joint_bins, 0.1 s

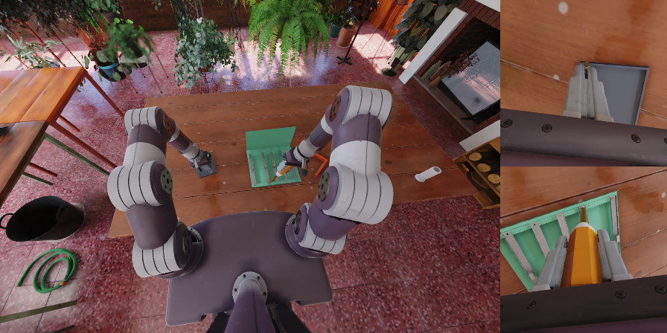R joints 20 12 49 98 41 35 -56, 362 -207 907, 1 39 -92, 1 92 39, 34. L joints 4 44 32 83 39 30 -40, 458 149 820, -3 -32 -95, -1 95 -32, 2. Torso joints 731. Base. Camera 9 -8 1590, 49 -6 -87, -12 -99 0

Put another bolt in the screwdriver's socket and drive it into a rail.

125 124 126 131 127 130 133 68 127 126 129 135 141 126 149 0 128 128 128 128
